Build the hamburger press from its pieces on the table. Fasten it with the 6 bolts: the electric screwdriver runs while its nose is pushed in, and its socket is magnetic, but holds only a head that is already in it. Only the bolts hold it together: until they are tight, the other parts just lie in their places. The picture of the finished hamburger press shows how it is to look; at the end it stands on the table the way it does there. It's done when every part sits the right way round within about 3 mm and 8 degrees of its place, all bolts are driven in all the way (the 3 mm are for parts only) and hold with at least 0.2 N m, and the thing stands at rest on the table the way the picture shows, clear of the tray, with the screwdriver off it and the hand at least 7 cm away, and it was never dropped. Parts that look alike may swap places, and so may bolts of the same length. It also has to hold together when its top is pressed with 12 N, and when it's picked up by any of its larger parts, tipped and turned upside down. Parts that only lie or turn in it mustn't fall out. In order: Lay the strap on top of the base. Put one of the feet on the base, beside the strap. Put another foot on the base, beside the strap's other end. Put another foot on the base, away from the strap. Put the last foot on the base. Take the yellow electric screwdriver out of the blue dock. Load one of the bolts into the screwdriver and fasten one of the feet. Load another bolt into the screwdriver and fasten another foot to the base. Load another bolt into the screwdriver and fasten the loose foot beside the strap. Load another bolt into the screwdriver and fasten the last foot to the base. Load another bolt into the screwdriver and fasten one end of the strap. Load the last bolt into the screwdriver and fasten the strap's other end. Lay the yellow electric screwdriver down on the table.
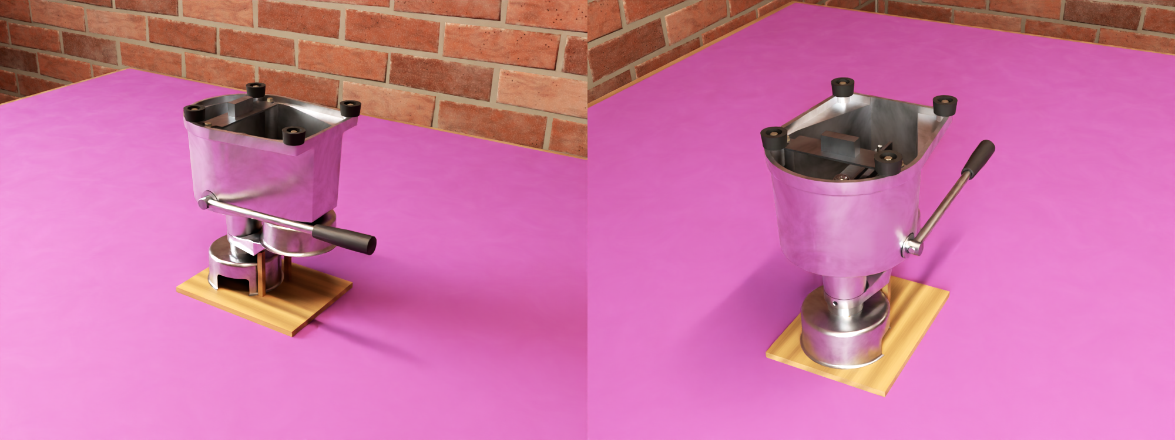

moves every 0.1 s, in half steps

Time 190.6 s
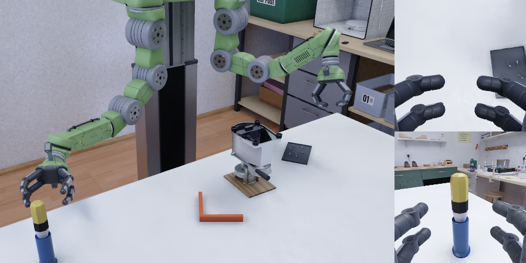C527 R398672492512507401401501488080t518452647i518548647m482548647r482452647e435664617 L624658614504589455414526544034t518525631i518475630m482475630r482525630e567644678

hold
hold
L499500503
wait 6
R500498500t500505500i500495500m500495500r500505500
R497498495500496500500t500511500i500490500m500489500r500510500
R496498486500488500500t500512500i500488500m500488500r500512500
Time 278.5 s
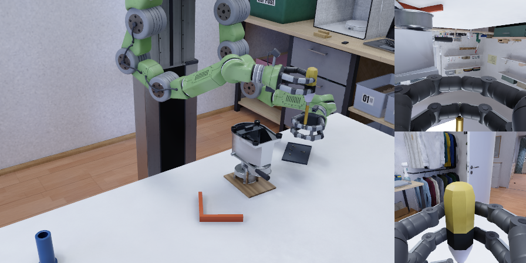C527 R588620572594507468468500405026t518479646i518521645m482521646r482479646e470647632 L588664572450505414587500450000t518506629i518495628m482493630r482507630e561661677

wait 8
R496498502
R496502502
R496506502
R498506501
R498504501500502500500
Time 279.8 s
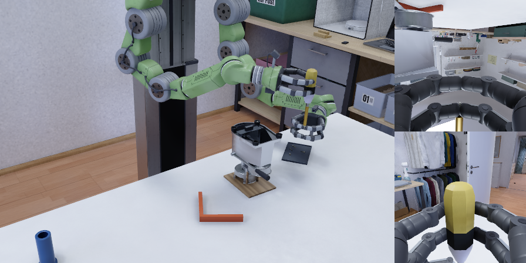C527 R588621572595507468468500405026t518479646i518521645m482521646r482479646e470647633 L588664572450505414587500450000t518506629i518495628m482493630r482507630e561661677

R499504498
R500502500
hold
R500498504
R498498505
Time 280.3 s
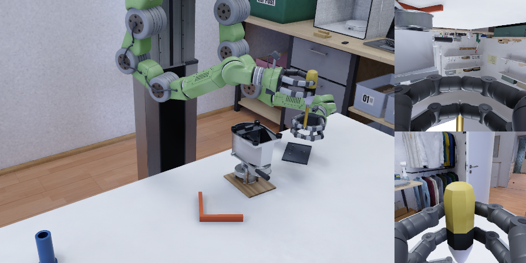C527 R588622572594507467467500406026t518479646i518521645m482521646r482479646e470647633 L588664572450505414587500450000t518506629i518495628m482493630r482507630e561661677

R496498506
R494498505
R493498503
R494498501
R496498500
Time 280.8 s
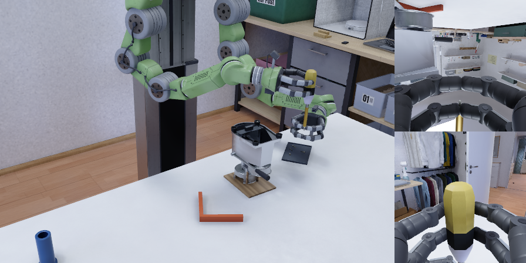C527 R587622572594507467467499406026t518479646i518521645m482521646r482479646e469647633 L588664572450504414587500450000t518506629i518495628m482493630r482507630e561661677

R497498497
R497498497
R497498499
R500498500
Ri500455472 Lt500495497i500508496m500509495r500491495
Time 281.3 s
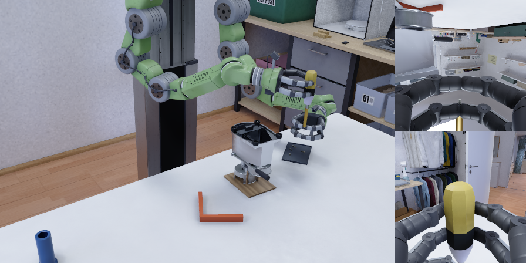C527 R587622571594507467467500406026t518479646i518521645m482521646r482479646e470647633 L588664572450504414587500450000t518506629i518495628m482494629r482506629e562661676

R501496502
R500496504
hold
R495498504 L496498502
R494500501502492499500
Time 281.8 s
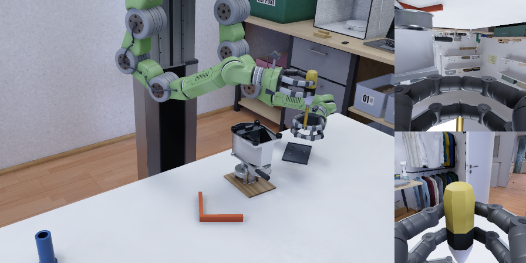C527 R588622572594507467467500406026t518479646i518521645m482521646r482479646e470647633 L588664572450504414587500450000t518506629i518495629m482494629r482506629e561661677

R495500498502476499500
R497498499501482497500
R499498503502512499500e494488511
R499498507500536500500 Le502500499
R499496512499538498500e488480527
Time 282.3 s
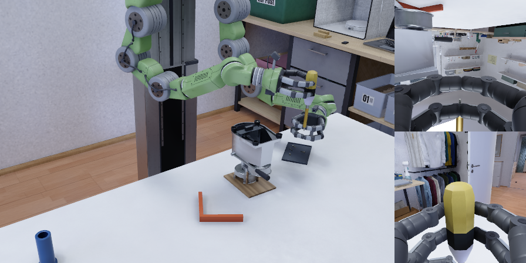C527 R588622571594507465465500406026t518479646i518521645m482521646r482479646e469646633 L588664572450504414587500450000t518506629i518495629m482494629r482506629e561660677

R499500507500510500500 Le500510500
R498492501499484498500e502490490
R496502495502482499500 Le500510500
R497492497501492497500e500492496
hold
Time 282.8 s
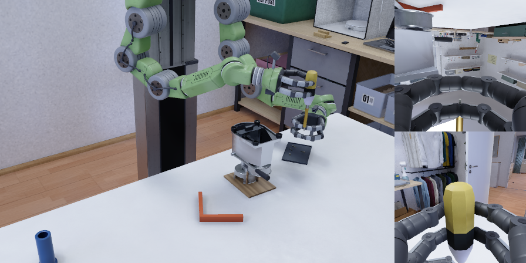C527 R588622571594507467467500406026t518479646i518521645m482521646r482479646e469645633 L588665572450505414587500450000t518506629i518495629m482494629r482506629e561661677

hold
hold
hold
hold
hold
